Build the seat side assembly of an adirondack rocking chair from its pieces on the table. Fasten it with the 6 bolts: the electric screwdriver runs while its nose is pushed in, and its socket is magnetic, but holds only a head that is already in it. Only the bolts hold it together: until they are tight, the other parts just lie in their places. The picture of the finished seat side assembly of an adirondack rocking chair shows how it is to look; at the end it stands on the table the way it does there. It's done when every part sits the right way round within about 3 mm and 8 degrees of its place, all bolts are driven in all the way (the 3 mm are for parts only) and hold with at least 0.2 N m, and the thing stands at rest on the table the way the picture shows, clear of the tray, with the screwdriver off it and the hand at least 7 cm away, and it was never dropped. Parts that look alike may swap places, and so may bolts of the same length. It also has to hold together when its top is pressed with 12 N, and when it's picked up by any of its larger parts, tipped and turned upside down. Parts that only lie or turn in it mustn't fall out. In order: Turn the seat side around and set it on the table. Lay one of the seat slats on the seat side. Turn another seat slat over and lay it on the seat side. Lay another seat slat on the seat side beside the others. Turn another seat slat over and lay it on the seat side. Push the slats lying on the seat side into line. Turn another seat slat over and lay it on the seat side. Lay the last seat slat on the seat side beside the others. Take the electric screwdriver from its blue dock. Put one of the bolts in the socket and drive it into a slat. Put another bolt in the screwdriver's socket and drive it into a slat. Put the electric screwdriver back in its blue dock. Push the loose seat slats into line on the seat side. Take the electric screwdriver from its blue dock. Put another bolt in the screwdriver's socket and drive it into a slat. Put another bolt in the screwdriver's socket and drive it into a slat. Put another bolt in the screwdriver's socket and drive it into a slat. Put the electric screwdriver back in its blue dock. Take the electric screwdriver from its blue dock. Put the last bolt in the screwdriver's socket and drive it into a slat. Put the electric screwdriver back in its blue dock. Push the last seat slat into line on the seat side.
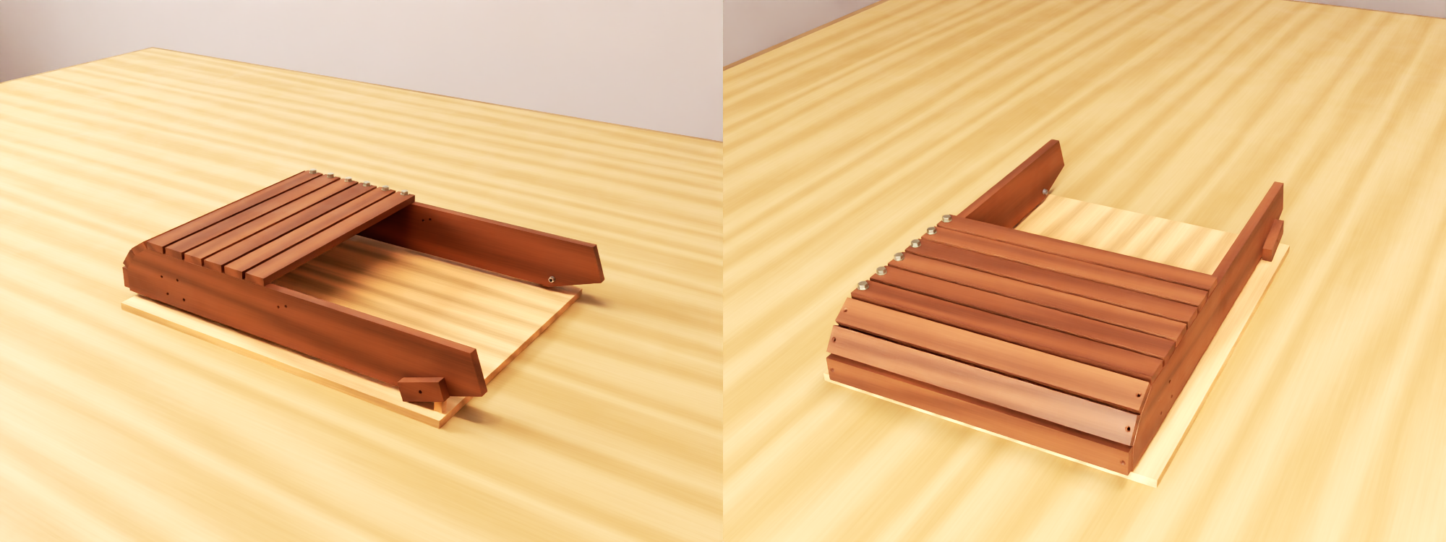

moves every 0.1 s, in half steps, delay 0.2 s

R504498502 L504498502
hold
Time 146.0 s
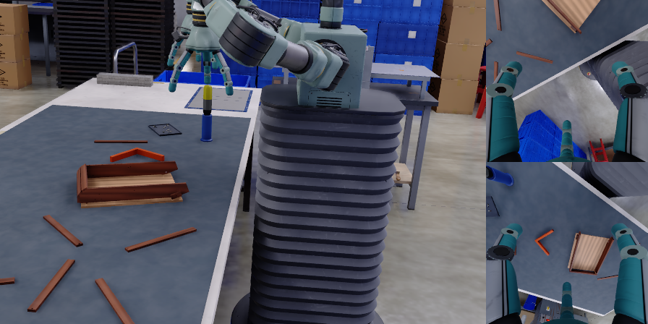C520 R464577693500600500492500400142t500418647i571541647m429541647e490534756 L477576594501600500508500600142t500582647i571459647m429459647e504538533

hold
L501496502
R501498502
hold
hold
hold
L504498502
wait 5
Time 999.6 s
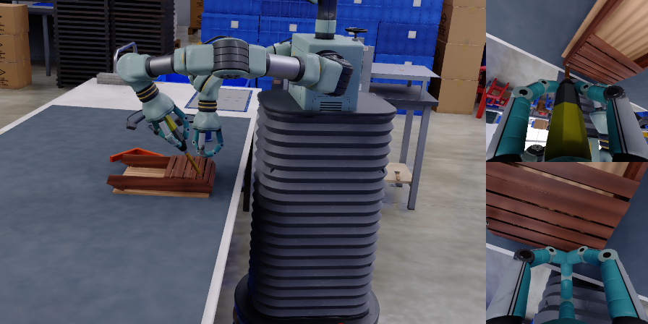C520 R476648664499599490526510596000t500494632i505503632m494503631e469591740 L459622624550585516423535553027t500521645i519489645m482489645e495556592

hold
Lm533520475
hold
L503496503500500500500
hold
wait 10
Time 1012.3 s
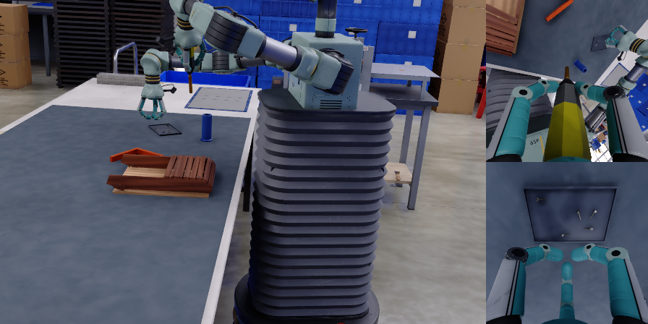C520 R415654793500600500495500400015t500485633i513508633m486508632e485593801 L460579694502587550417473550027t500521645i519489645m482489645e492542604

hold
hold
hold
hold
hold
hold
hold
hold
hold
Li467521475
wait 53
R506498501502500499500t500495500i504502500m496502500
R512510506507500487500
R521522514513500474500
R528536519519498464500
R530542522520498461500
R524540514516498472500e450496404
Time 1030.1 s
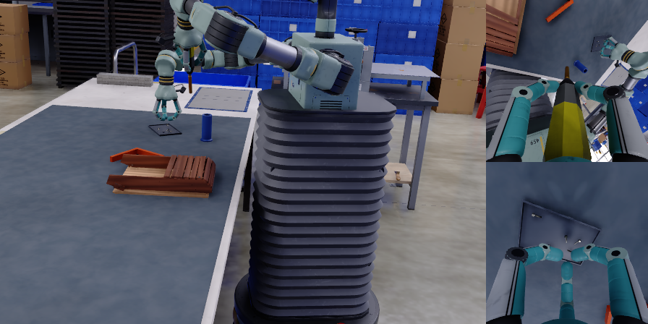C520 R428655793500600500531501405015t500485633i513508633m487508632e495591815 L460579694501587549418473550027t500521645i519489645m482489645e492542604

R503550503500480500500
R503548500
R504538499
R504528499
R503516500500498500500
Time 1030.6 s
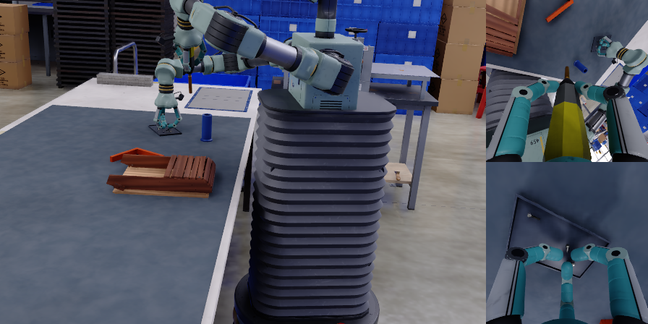C520 R428664793500600500541500409015t500485633i513508633m487508633e495595813 L460579694501587549418473550027t500521645i519489645m482489645e492542604

hold
R502504499
R503504497500500500500
Rm498501502
Rt500504500i497498500m502499502 L502496499
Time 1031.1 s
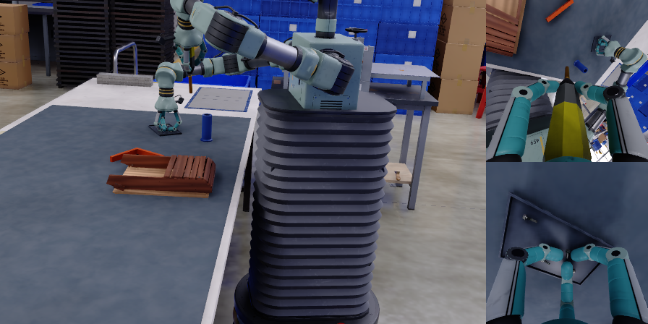C520 R428666793500600500542500409014t500485632i513508632m488507631e495596813 L460579694501587549418473550027t500521645i519489645m482489645e492542604

Rt500503499i497498498m502499499
Rt500506497i493495495m506497496
Rt500507496i490494493m509495494
hold
Ri494497497m505497498
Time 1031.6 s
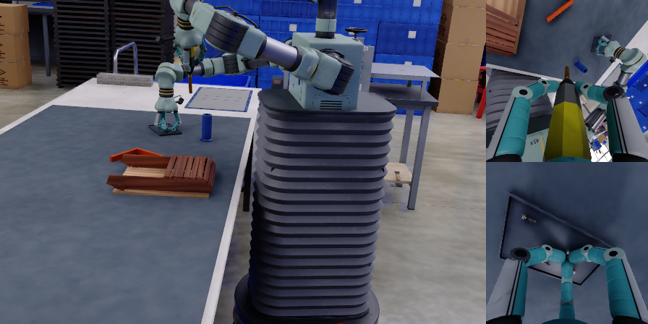C520 R428667793500600500542500409001t500491629i508504629m493504628e495596813 L460579694501587549418473550027t500521645i519489645m482489645e492542605

Rt500501500i497499499m501499500
Rt500500501i499500500m500500501
Ri498499500
hold
Rt500501501
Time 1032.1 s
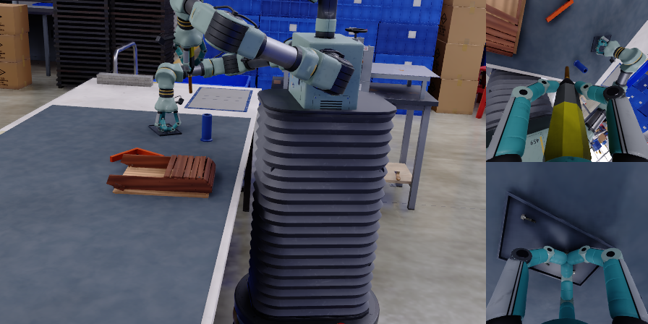C520 R428666793500600500542500409000t500491630i507504630m494503629e495596813 L460579694501587549418473550027t500521645i519489645m482489645e492542604

hold
hold
Rt500501500m501499500
hold
Rm502499500
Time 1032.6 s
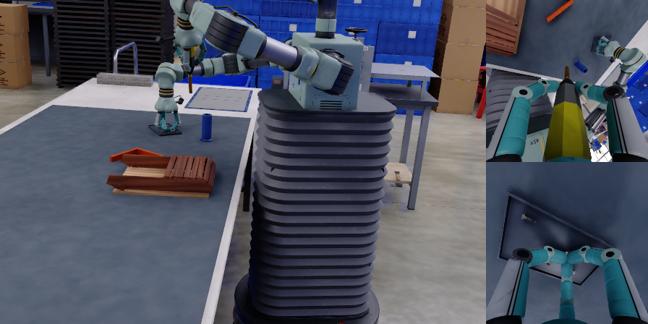C520 R428666793500600500542500409000t500492631i507504631m493504630e495596813 L460579694501587549418473550027t500521645i519489645m482489645e492542604

hold
Rt500502500
hold
Ri497498499
hold
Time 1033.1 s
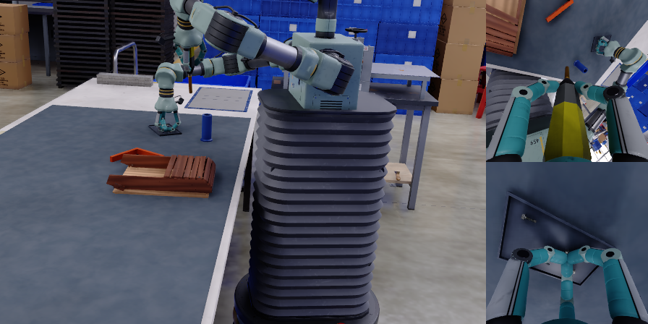C520 R428666793500600500542500409000t500492631i507504631m494504630e495596813 L460579694501587549418473550027t500521645i519489645m482489645e492542605

hold
Rt500502499i497498498
hold
hold
hold
hold
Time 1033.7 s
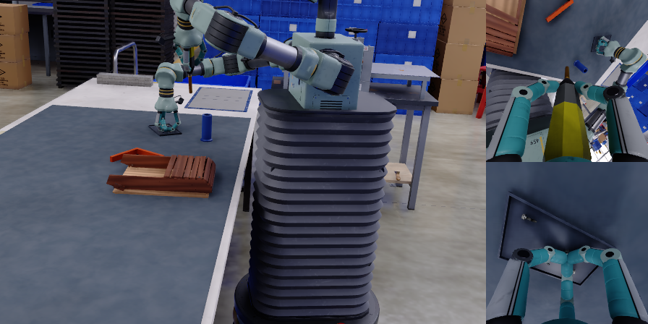C520 R428666793500600500542500409000t500492631i507504631m494504631e495596813 L460579694501587549418473550027t500521645i519489645m482489645e492542605

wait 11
R503498500
R502494499
R502478499
R503460497500498500500
R508440491497488500500
R513428484493474501500
R520428468487450503500
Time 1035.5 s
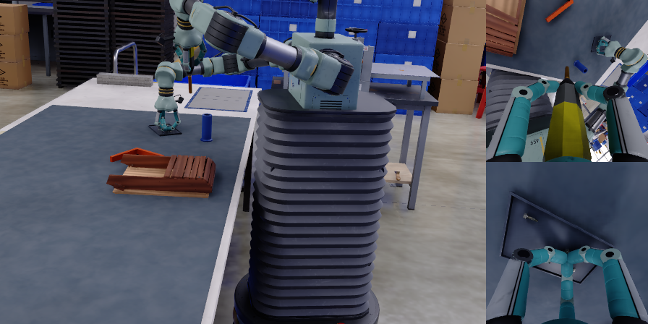C520 R428663793500600500542500409000t500492631i507504631m494504631e496594814 L459579694501587549418473550027t500521645i519489645m482489645e492542604

R525436454481424505500
R531452439475400510500
R530466429470382514500
R532474422468372521500
R534478418467368526500
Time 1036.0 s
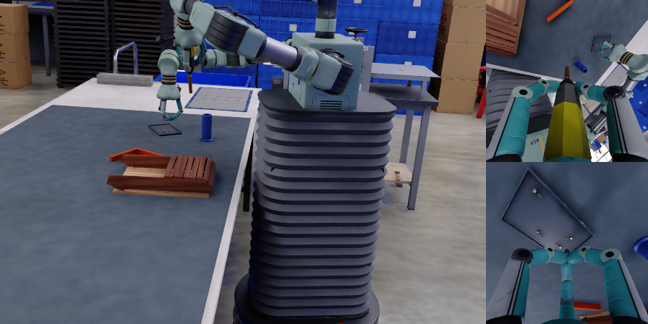C520 R432652786499599489576493436000t500492631i507504631m494504631e499589818 L460579694501587549418473550027t500521645i519489645m482489645e492542604

R537480416466368535500
R540480416466370541500
R541478418465372546500
R541476418466374550500
R541476420467376558500 L502498499
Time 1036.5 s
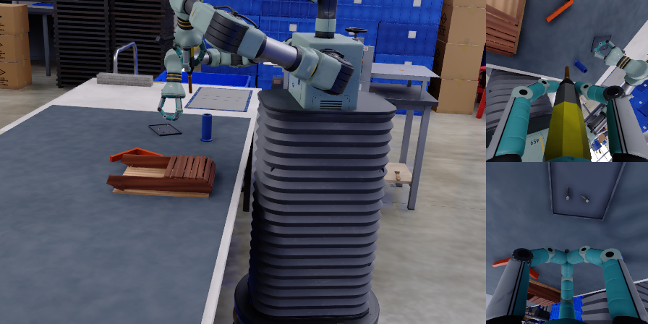C520 R438648769500594467598507520000t500492631i507504631m494504631e502589821 L460579694501587549418473550027t500521645i519489645m482489645e492542604

R543478419466380563500 L501504502
R540480419466382569500 L501512507
R538480420465386575500 L501522514
R535480420465390580500 L503534523
R537480421464394586500 L504542527
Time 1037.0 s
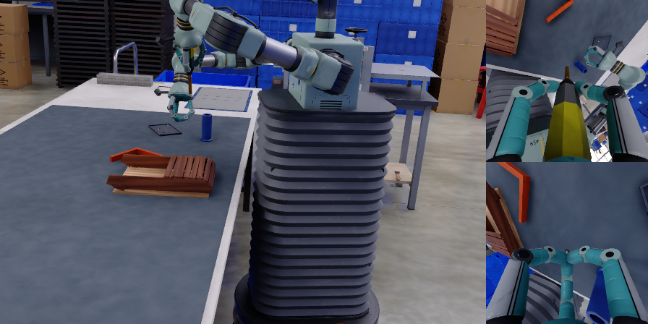C520 R446644753500584446542549576000t500492631i507504631m494504631e506592823 L459580695501587549418473550027t500521645i519489645m482489645e491543605

R538480420465398590500 L504548530
R538480420466402595500 L503548529
R538482423467412593500 L501548530
R536482430471424588500 L501546530
R530486445477440573500 L504546530
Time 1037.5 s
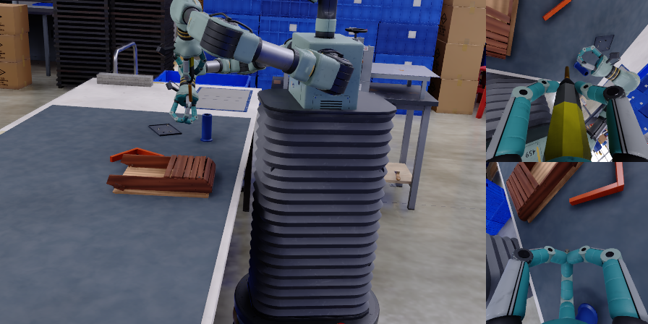C520 R453640737501569427453564561000t500492631i507504631m494504631e509598823 L459589700501587549418473550027t500521645i519489645m482489645e488548609

R523488458483458555500 L504542527
R513490474488474536500 L506534523
R509494485 L505522516
L505510509
hold
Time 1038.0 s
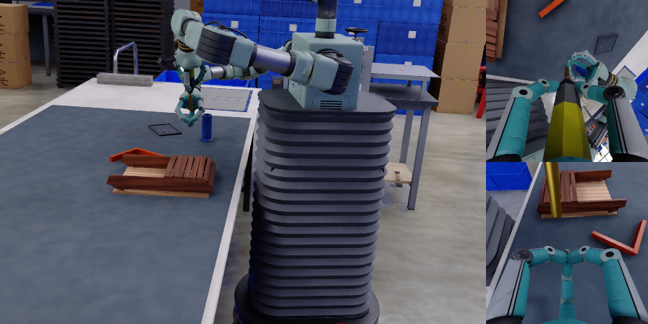C520 R458638728500558419414542529000t500492631i507504631m494504631e510602823 L459599706501587549418473550027t500521645i519489645m482489645e485553613

L503498500
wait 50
Li467521474
hold
hold
hold
L503502500500494497500
L501510504501484492500
L498520510500472484500
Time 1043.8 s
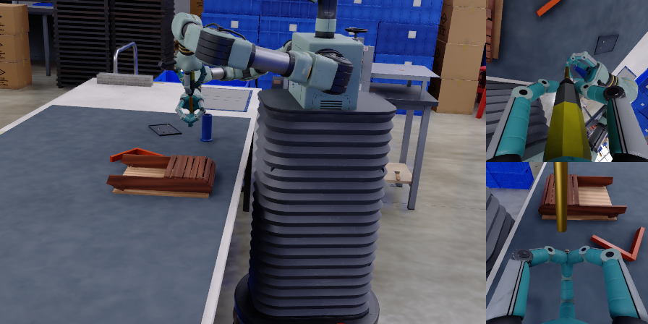C520 R458638727501557418413541528000t500492631i507504631m494504631e510603823 L459600707501587549418473550027t500521645i519489645m482489645e485554613

L494528512499464480500
L494528512501468482500
L496524508500478487500
R503496497 L498514504
R503494497 L500506503
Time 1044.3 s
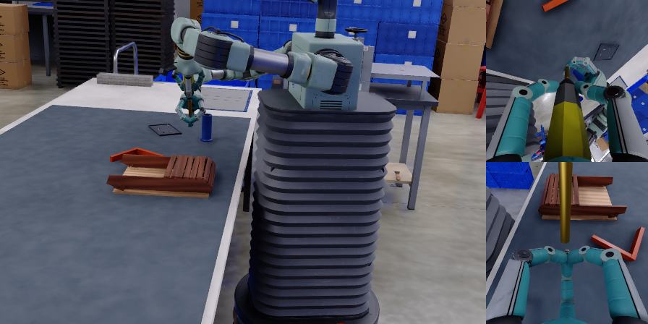C520 R458638728501557418413541528000t500492631i507504631m494504631e510603823 L458605710501587549408482534027t500521645i519489645m482489645e483557615

L501502502499512508500
L503500500500536523500
L503498497501560536500
L503498497501578546500
L503498497501586548500
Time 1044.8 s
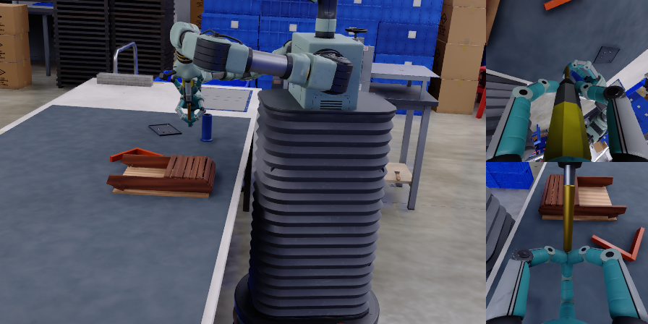C520 R458638727501557418413541528000t500492631i507504631m494504631e510603823 L458607711501587549411478540027t500521645i519489645m482489645e483558616

L506498498500588551500
L506498498500588551500
Rm503498498 L506500498502588553500
Ri496498498 L504500499501580546500m532521476
Rt500503499 L504502502500568538500
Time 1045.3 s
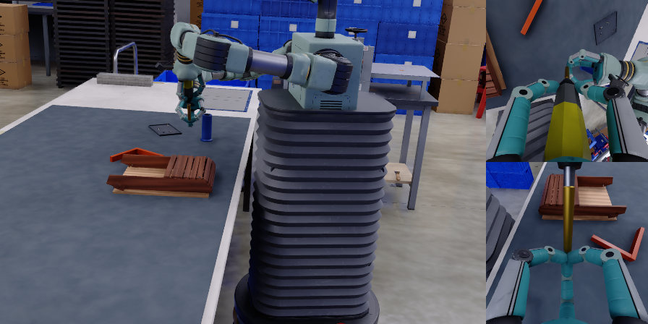C520 R458638728501557418413541528000t500492631i507504631m493504631e510603823 L458607710500587549458456579027t500521645i519489645m482489645e483558616

Rt500503498i496497497m504498497 L504504505499542524500
Rt500504498i495497496m505497497 L503506507500516510500
Rt500505497i494496495m507496495 L505508509500494497500
Ri494495495 L505510509500484490500
Ri493495494m508495494 L505510509500480487500
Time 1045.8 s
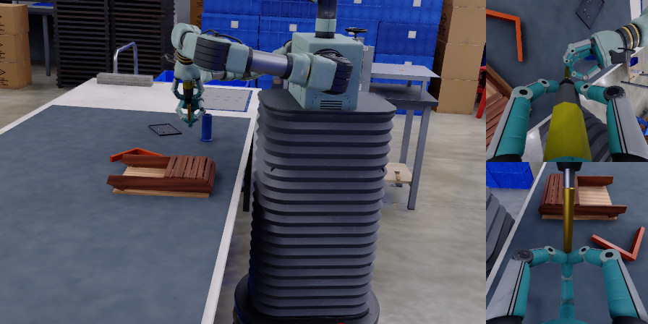C520 R458638728501557418413541528000t500492632i506505632m493505632e510603823 L458608711500587549496451587027t500521645i519489645m482489645e483558616

Rt500505496i493494493m509494493 L503510507500482490500
Rt500506496i492494493 L504510505501488492500
hold
Ri492493493m511494493 L503504500500494497500
R502492493t500506495m511494492 L503498497499492496500
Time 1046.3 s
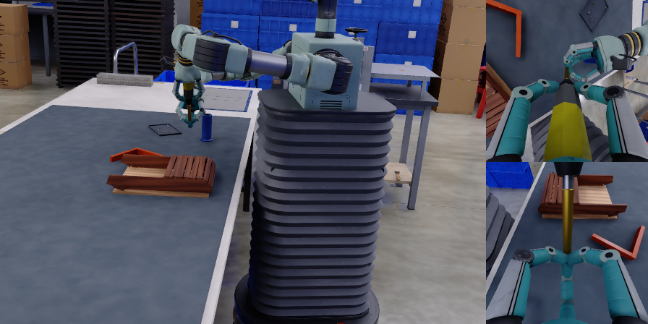C520 R458638728501558418413541528000t500493632i505505632m492505632e510603823 L458610712500587549485451586027t500521645i519489645m482489645e482559617

L502492493499492496500
Ri493493492 L501488492
L502486490
L502482490502498499500
Rm511494492 L503480487
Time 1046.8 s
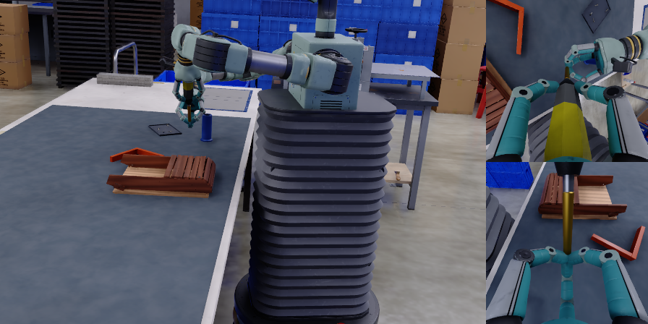C520 R458638728500557418413541528000t500493632i505505632m492504632e510603823 L458609711500587549480452586027t500521645i519489645m482490646e483558617

R502494499i494493494m509495494 L501478486
R503496500t500503498i497496497m505497497 L500476484m532521475
R503498500t500502499i498497498m503499499 L500474484
Rm503499498 L502472483
R503500497t500503498i496497497m504498497 L503474485i468522475
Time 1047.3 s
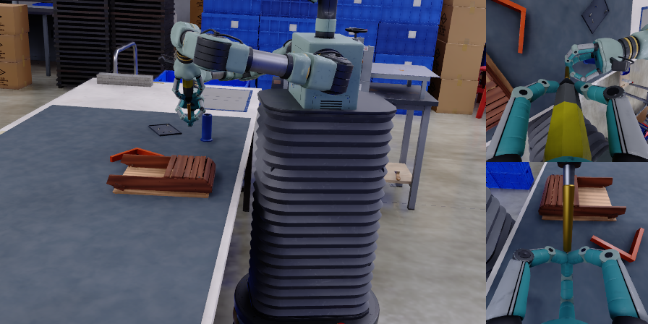C520 R458637727501557418413541528000t500492632i506504632m494503631e510603823 L458606710501587550480451585027t500521645i519489645m481490646e484557615

Rt500504498m505497497 L504478489
R503496497t500505497i495496496m506497496 L503500500
Ri494496495 Lm532520475
Rt500506496i493495494m507496495
Ri492495494m508496495
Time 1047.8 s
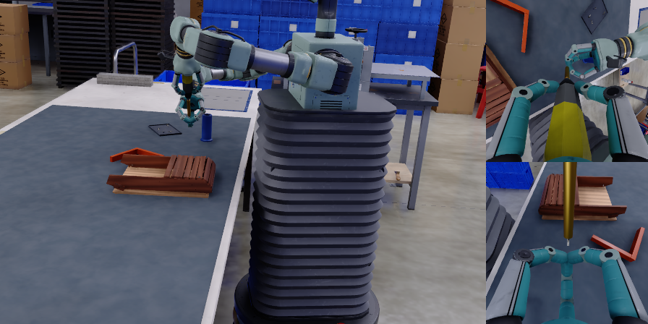C520 R458638727501557418413541528000t500493632i506504632m494503632e510603823 L458603708500587550480452585027t500521645i519489645m482490646e484556614

Rt500507496i492494493m508495494
Rt500507495i491495493m509495493
Ri490494492m510495493
Rt500507495
R502498499
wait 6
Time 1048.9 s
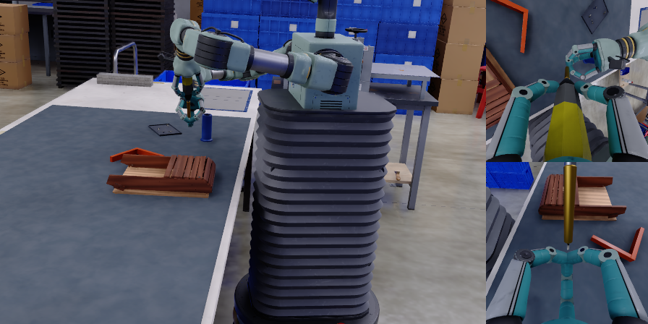C520 R458638727501557418413541528000t500494632i505503632m494503631e510603823 L457604708500587549480452585027t500521645i519489645m482489646e484556614

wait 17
L504490492
R503496495502502499500 L505486481499496498500
R504496486505504493500 L507482461495492497500
R508496468511510486500 L509482438489486493500
R512496439523520474500 L515484411483478488500
R518498411532530464500 L519484387479470486500
R522498384540542454500e401500413 L525486372476466483500
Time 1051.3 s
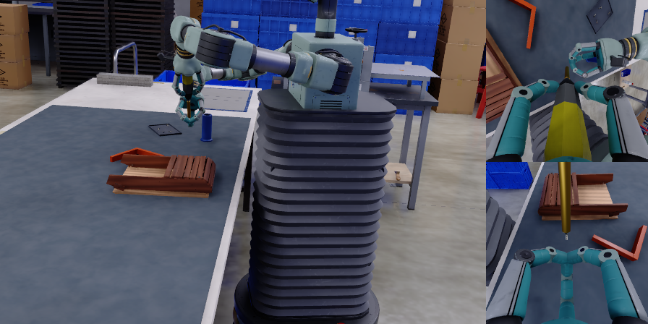C520 R458638724501561421417545534000t500494632i505503632m494503631e507602821 L458602701500589546473456586027t500521645i519489645m482489646e486553609

R522500369546552452500 L526486363475462485500
R525496359551562451500 L528494359473460486500
R524494355555570453500 L525498356471458487500
R525492353554574456500 L524498355471458487500
R527492352554578462500 L523496353470458488500
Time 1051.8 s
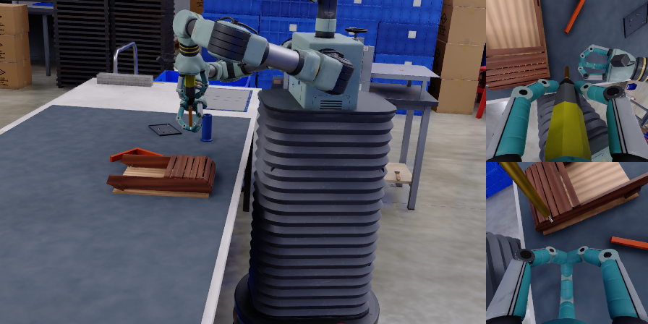C520 R463639700501582443451550571000t500494632i505503632m494503631e486601799 L463601674500595530448474581027t500521645i519489645m482489646e496546594

R528496354553578467500 L522494356471456490500
R529500361553578473500 L523496360471456493500
R527512378549572481500 L524500367472458494500
R523524399541562487500 L523506376473460496500
R517536429529544495500e502504372 L522518397476466496500
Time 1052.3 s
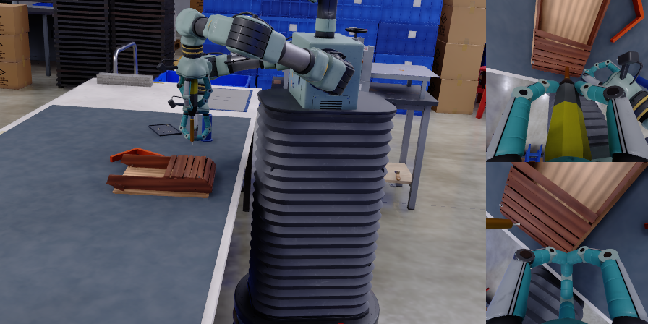C520 R468639672500597476505524597000t500494632i505503632m494503631e469591756 L467602646500599512425492565027t500521645i519489645m482489646e508542582

R512542454517530496500 L518532421480472498500m533520475
R505540478 L513546453
R502530493 L508554475493490501500e501522489
R502518499 L505548491496496501500
L503536497
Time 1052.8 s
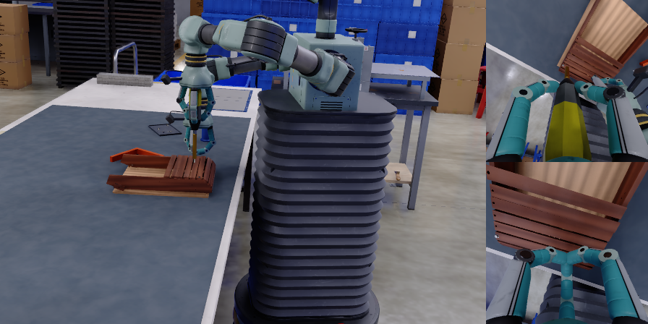C520 R470647663500599489527510596000t500494632i505503632m494503631e470593739 L470609630501600501414501551027t500521645i519489645m482489646e514544576

L504520502m532521475
hold
hold
hold
hold
